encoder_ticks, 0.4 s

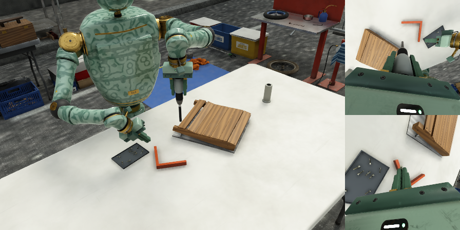R joints 52 27 -51 90 102 -87 85, 502 -50 90, -1 62 -78, 30 75 59, 2. L joints 103 17 -76 72 139 -134 76, 559 92 322, 0 0 -100, -50 -87 0, 36. Torso joints 303. Base. Camera 1468 -292 893, -77 30 -57, 40 92 -6
2635,2356,1467,3069,3205,1059,3020,2,3217,2239,1186,2869,3630,520,2910,36,303,0,0,2048

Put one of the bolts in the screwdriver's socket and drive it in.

2582,2304,1540,3008,3304,1181,3190,0,3217,2239,1187,2869,3631,520,2910,26,304,0,0,2048
